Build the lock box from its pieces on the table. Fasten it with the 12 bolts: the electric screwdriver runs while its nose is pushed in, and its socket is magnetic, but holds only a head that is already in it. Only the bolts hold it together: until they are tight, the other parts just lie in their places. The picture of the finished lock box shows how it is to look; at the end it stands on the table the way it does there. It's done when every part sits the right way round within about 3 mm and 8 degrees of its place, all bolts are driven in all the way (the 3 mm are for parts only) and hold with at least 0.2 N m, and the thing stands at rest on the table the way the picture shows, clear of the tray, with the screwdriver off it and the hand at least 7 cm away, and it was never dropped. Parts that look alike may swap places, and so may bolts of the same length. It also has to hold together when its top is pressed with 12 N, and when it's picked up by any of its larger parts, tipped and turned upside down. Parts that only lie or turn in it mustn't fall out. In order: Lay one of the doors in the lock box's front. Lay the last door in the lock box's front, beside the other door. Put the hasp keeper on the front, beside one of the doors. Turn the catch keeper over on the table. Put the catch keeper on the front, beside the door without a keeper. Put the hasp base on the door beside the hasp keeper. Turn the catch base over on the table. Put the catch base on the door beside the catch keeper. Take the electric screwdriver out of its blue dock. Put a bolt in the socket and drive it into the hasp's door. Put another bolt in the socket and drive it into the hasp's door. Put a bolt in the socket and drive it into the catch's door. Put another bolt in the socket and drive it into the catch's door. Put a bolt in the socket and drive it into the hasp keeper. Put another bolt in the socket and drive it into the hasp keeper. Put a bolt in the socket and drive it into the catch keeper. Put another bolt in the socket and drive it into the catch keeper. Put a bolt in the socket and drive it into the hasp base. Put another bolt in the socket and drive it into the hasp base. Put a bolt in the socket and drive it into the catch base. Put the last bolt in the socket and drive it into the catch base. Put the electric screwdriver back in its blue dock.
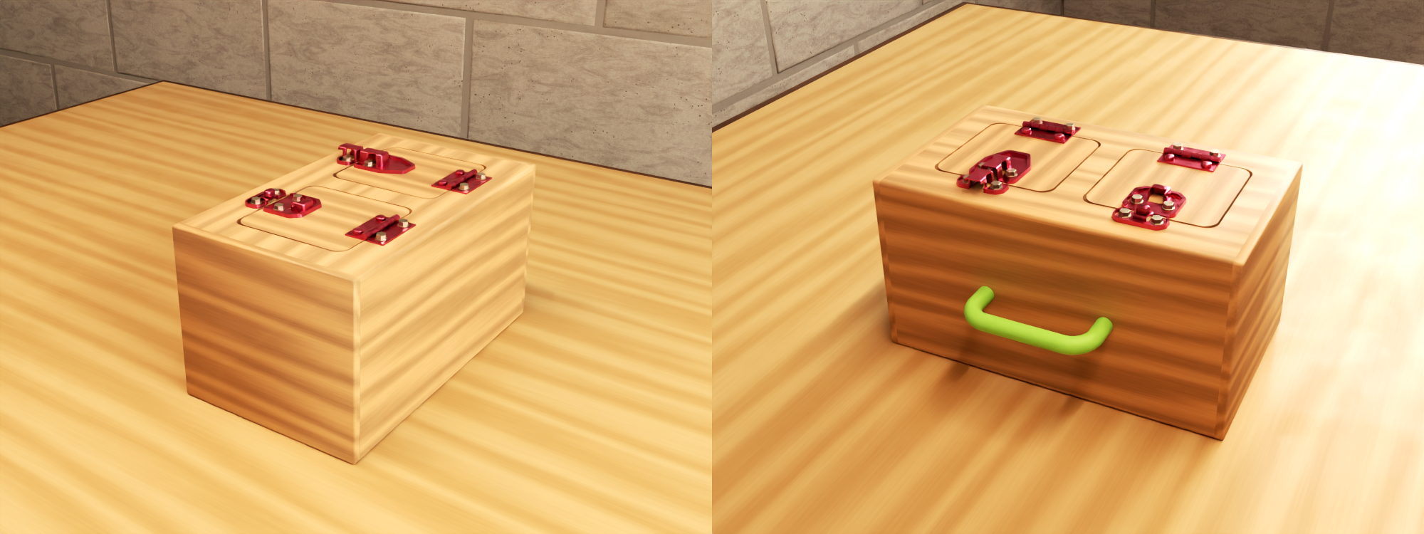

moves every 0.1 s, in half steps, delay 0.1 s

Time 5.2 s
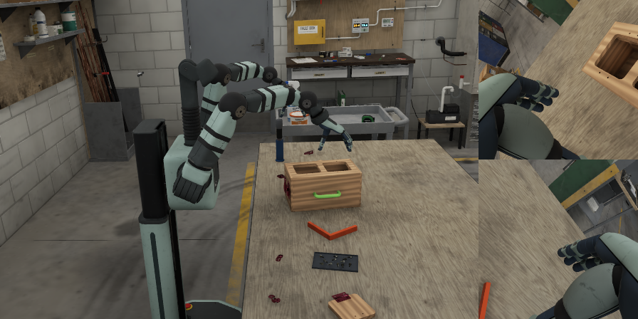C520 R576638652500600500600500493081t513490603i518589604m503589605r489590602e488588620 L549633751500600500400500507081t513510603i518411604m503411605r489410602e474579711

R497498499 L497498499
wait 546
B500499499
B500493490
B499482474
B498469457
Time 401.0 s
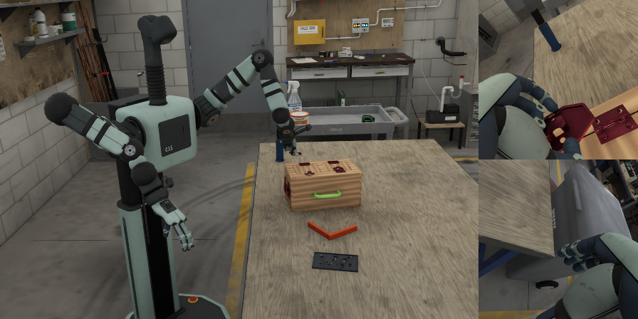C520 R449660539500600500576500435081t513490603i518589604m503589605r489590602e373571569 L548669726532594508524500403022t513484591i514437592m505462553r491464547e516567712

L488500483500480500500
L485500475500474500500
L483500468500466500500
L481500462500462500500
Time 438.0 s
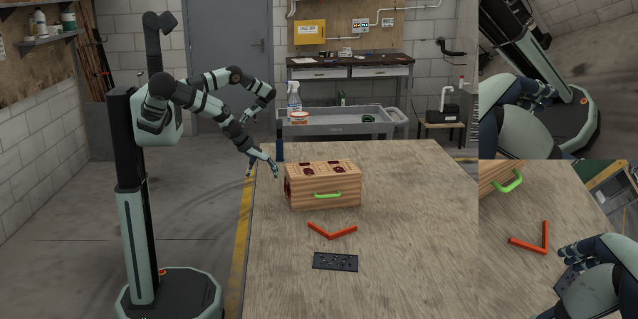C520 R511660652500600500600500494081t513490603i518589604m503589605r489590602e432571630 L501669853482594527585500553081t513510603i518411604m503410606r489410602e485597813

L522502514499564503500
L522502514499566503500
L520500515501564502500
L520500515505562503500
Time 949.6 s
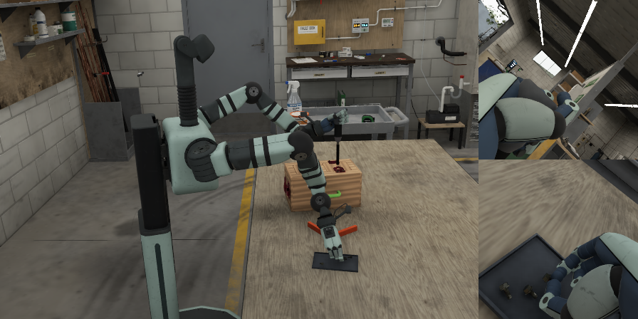C520 R573717595529596497491500400000t515534590i516545591m505538553r492536547e538617602 L596621694557469424427524436000t533446586i517470565m504473561r492475556e505602732

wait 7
Li501493478
hold
Lr501488485
hold
hold
hold
hold
hold
Rt501506498
hold
hold
Rt501506497
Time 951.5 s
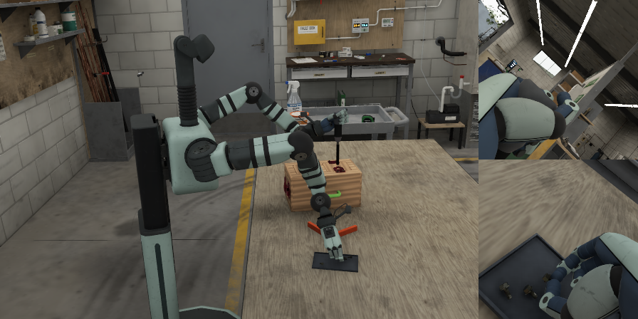C520 R573717595529596497491500400000t515534590i516545591m505538553r492536547e538617602 L596621694557469424427524436000t533446586i517470565m504473561r492475556e505602732

hold
Lm501489483
hold
hold
hold
Lr502488486
hold
hold
hold
hold
hold
hold
hold
hold
Lr501488485
hold
hold
hold
hold
hold
Lm500489483
hold
hold
hold
hold
hold
Lr500488486
hold
hold
hold
hold
Li500493478m500489484
hold
hold
hold
hold
hold
Lm501489484r501488486
Lt496490494
hold
hold
hold
Li501493478
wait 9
Rt500506497
hold
hold
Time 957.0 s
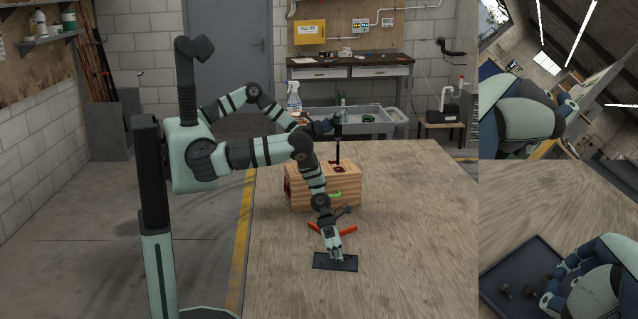C520 R573717595529596497491500400000t515534590i516545591m505538553r492536547e538617602 L596621694557469424427524436000t533446586i517470565m505473561r492475556e505602732

hold
hold
hold
Lr502488486
hold
hold
hold
Rt501506497 Lr501488485
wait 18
Lr500489485
hold
Lm500489483
hold
hold
hold
Li500493478
hold
hold
Lr501488486
hold
hold
hold
hold
hold
hold
hold
Li501493478
hold
Lt495490494r502488486
Lm501489484
hold
hold
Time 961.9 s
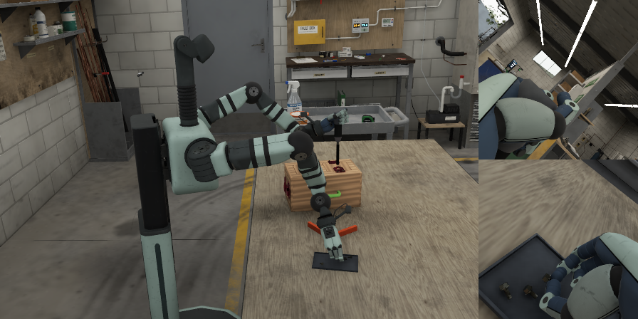C520 R573717595529596497491500400000t515534590i516545591m505538553r492536547e538617602 L596621694557469424427524436000t532446586i517470565m505473561r493475556e505602732

hold
hold
Lt496490494
hold
hold
Lr501488485
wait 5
L496494499
R498496501 L496490499
R498494501 L494482496500498500500
R497492499 L489472487500494500500
R497490499 L484460476502488499500
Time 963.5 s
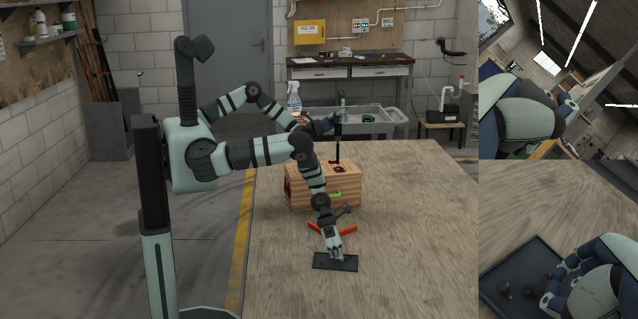C520 R573716595529596497491500400000t515534590i516545591m505538553r492536547e538617602 L596619693558469424428523435000t533446586i517470565m505473561r493475556e503599732

R496488501500498500500 L479452463502482499500
R496486506500494500500 L475448449501474502500
R497482511500490500500 L469446439501468502500
R499476515500488500500 L464444432500466500500m500489484
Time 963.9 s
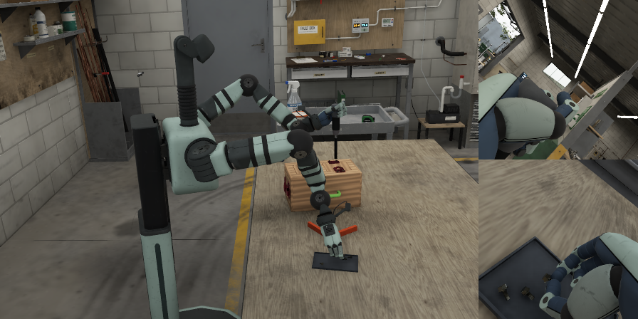C520 R573714596529596498494500400000t515534590i516545591m505538553r492536547e537614602 L592609685569470434439523425000t533446586i517470565m505473561r493475556e499592731

R499470517500484500500 L466444429502464499500r500488485
R500470519500482500500 L473448437502466499500
R498470520500482500500 L475452445500470500500
R496470520500480500500 L479460456500476500500
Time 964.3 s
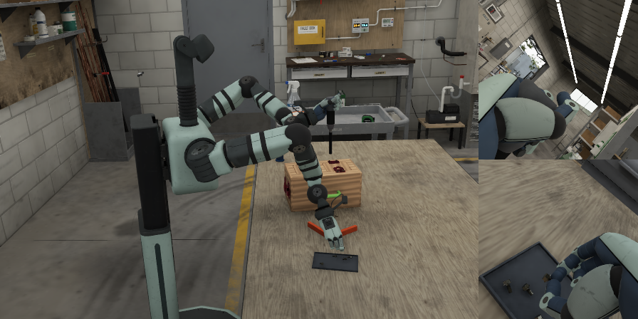C520 R573708600529596502506500400000t515534590i516545591m505538553r492536547e536608602 L587599672583470453460524412000t533446586i517470565m504473561r492475556e504599730

R497470522500480500500 L485472469500484500500
R497470522500480500500 L490482484500492500500
R497468522499480498500
R497468522500480500500 L496496501
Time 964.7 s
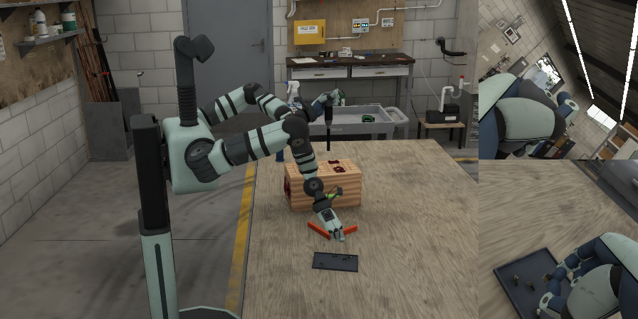C520 R573702604528596506521500402000t515534590i516545591m505538553r492536547e534603601 L585594666588470463469524408000t533446586i517470565m504473561r492475556e506602726

R497470522500482500500 L496498501r501488486
R499470522500482500500
R496470520500480500500
R496470520500480500500
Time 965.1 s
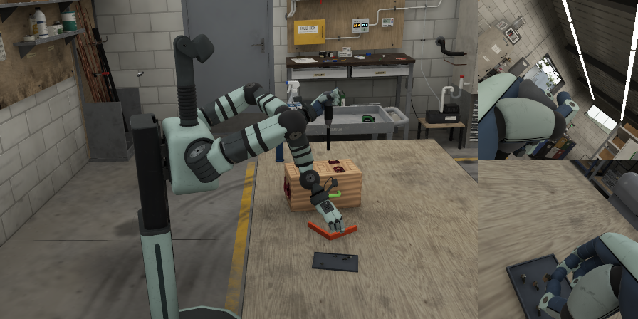C520 R573696609527596510535500406000t515534590i516545591m505538553r492536547e531597600 L585594666588470463469524408000t533446586i517470565m504473561r492475556e506601726

R497470522500482500500
R499470522501482497500
R498470520503482497500
R496472518503482495500
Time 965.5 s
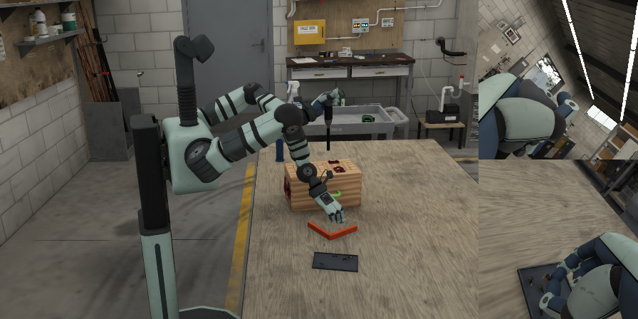C520 R573690613526595514547500412000t515534590i516545591m505538553r492536547e528592598 L585594666587469462469524408000t533446586i517470565m504473561r492475556e506601726

R495474516504484492500
R496478514507486489500 Li500493478
R496478514509486489500
R496478514509488489500
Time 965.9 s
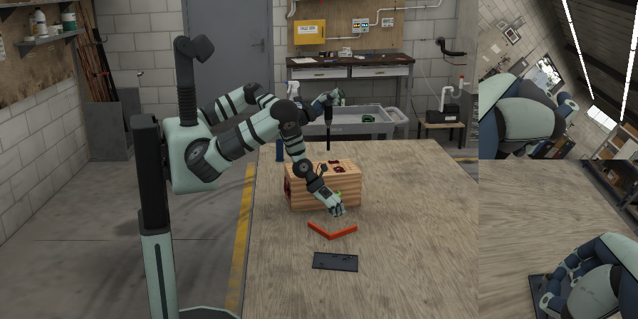C520 R573685617530593521557500418000t515534590i516545591m505538553r492536547e526589595 L585594666587469462469524408000t533446586i516470565m504473561r492475556e506601726

R497478516508488487500
R497480516510486486500
R496480514511486488500
R496480512511488490500
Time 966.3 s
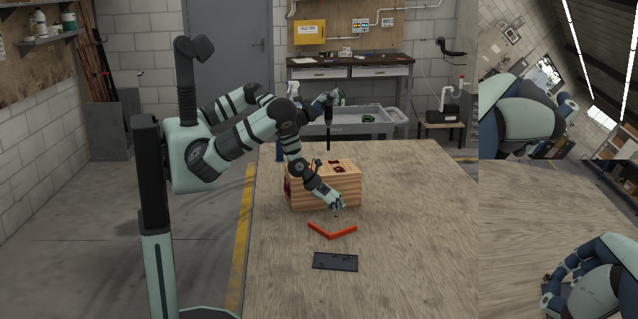C520 R573681620535589529564500423000t515534590i516545591m505538553r492536547e524588591 L585594666587469462469524408000t533446586i516470565m504473561r492475556e506601726

R496480514511488488500
R496480514511486488500
R496480514509486490500
R496480514511488490500 Li501493478
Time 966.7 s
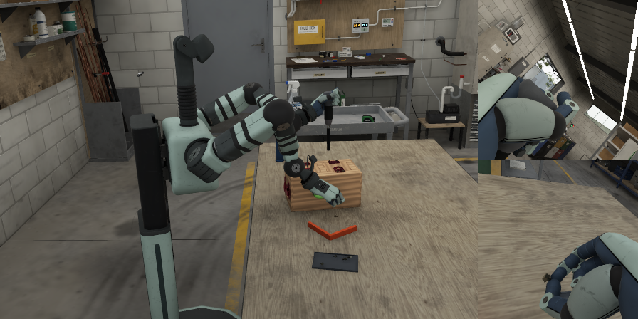C520 R573676623539583541572500431000t515534590i516545591m505538553r492536547e521587582 L585594666587470462469524408000t533446586i516470565m504473561r492475556e506601726

R497480516511488490500
R496480514511486490500
R496480514511486490500
R496482514512486492500
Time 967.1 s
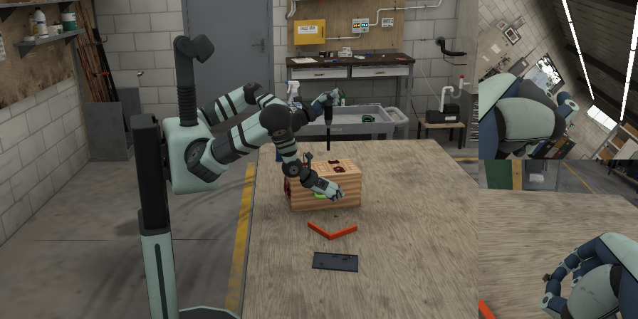C520 R573672626541576551578500438000t515534590i516545591m505538553r492536547e517590573 L585594666588470462469524408000t533446586i517470565m504473561r492475556e506601726

R498482513514486491500
R498482513514486491500
R497486516514488491500 Lm501489484
R496488520514488491500
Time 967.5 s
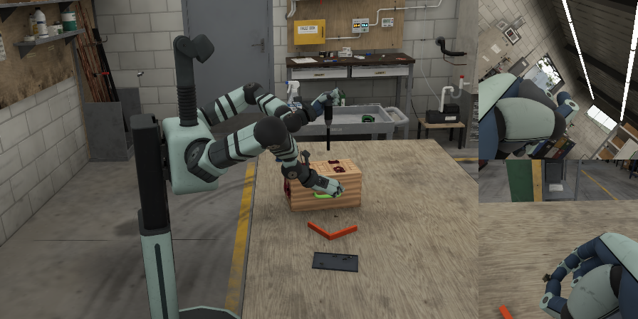C520 R573669629540569560583500445000t515534590i516545591m505538553r492536547e514595563 L585594666588470462469524408000t533446586i517470565m504473561r492475556e506601726

R497494522512486492500
R498496524512486492500
R498500524515486493500
R496500525515486493500
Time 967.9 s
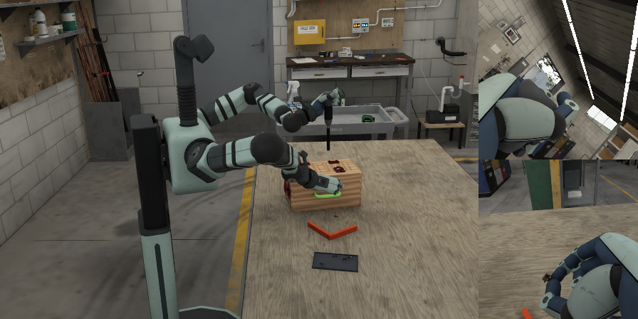C520 R573668633537561570588500453000t515534590i516545591m505538553r492536547e512603556 L585594666588470462469524408000t533446586i517470565m505473561r492475556e506601726

R496500525515486493500 Lr502488486
R496498527515486493500
R498498524515488493500
R499498523515486495500 Lr501488486
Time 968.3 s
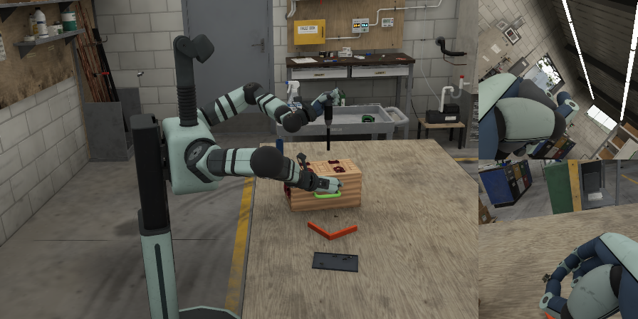C520 R573668639533551579593500462000t515534590i516545591m505538553r492536547e511611552 L585594666588470462469524408000t533446586i517470565m505473561r493475556e506601726

R499500523515486495500
R499500523515488495500
R499500522515488495500
R497500522515486495500
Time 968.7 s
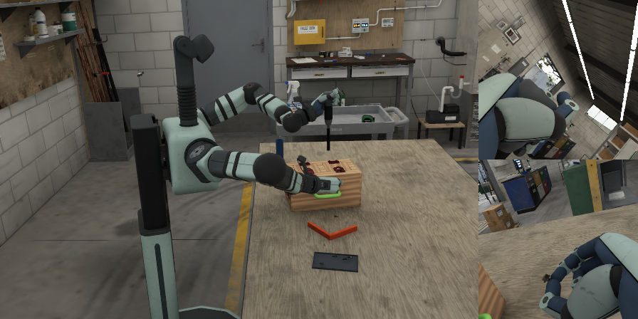C520 R573668644527541587596500471000t515534590i516545591m505538553r492536547e513616552 L585594666588470462469524408000t533446586i517470565m505473561r493475556e506601726

R498500524513486496500
R498500526514486497500
R498500526516486497500
R498500524516488497500
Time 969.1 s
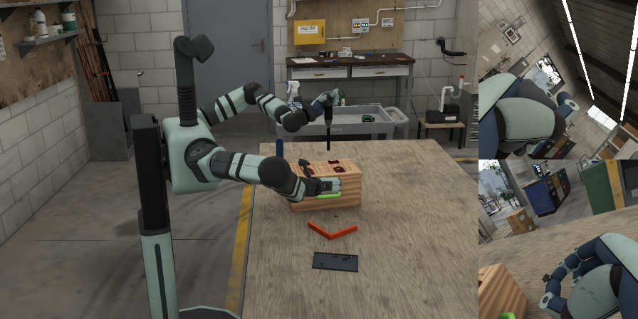C520 R573668649517530594598500482000t515534590i516545591m505538553r492536547e518620555 L585594666588470462469524408000t533446586i517470565m505473561r493475556e506601726

R498500524514488497500
R498498526515486499500
R498500526516486499500 Lm500489483
R500502525516488499500
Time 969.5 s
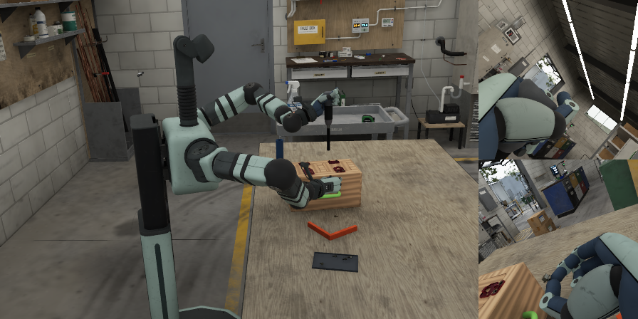C520 R573668654509520597600500490000t515534590i516545591m505538553r492536547e521623558 L585594666588470462469524408000t533446586i517470565m505473561r493475556e506601726

R498502524515488499500
R498500524515486499500
R498500524515486499500 Lr500488486
R498498526515488501500
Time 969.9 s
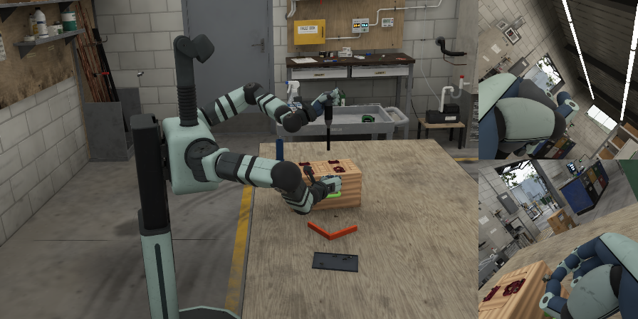C520 R573668660498507600600500502000t515534590i516545591m505538553r492536547e526628564 L585594666588470462469524408000t533446586i517470565m505473561r493475556e506601726

R498498526515488501500
R498500524515488501500
R498500524515488501500
R498500526515488501500 Li500493478
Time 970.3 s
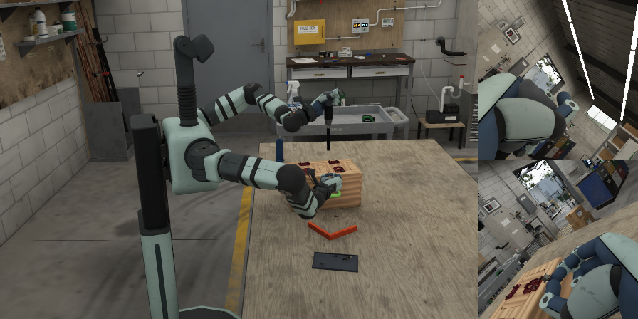C520 R573668664490498600600500510000t515534590i516545591m505538553r492536547e528631568 L585594666588470462469524408000t533446586i517470565m504473561r492475556e506601726

R498500526515486501500
R498500524513488502500
R499500522511490503500
R499498517509492503500 Lm500489484
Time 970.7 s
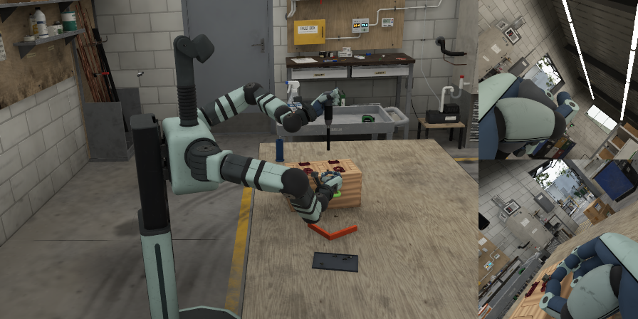C520 R573668670480486597598500520000t515534590i516545591m505538553r492536547e532638575 L585594666588470462469524408000t533446586i516470565m504473561r492475556e506601726

R498500513507494502500
R498500507 Lt496490494
hold
hold
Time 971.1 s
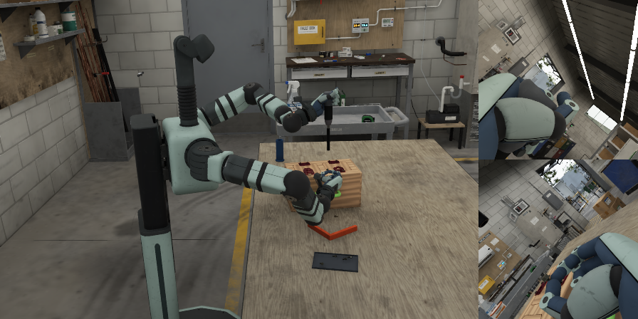C520 R574668672477481595597500523000t515534590i516545591m505538553r492536547e532640577 L585594666588470462469524408000t533446586i516470565m504473561r492475556e506601726

Lm501489484
Li501493478r501488486
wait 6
R497498503
hold
hold
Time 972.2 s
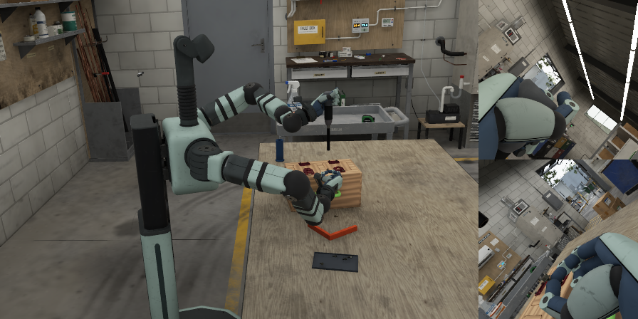C520 R574668672477481596597500523000t515534590i516545591m505538553r492536547e532639577 L585594666588470462469524408000t533446586i517470565m505473561r492475556e506601726

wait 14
R498498501502498499500 L496500501
R498498501502496499500 L496508501499504503500
R497498503504494499500 L494522500499508503500
R497498503506492498500 L493536498500512500500
